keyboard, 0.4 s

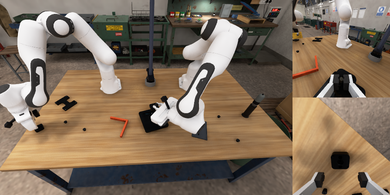R -702 706 494, -1 100 0, -66 0 75, 65. L 70 593 551, -74 13 66, 65 -10 75, 8. Camera 770, 1 69 72, 100 -1 0

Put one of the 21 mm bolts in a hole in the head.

L> f2 x3
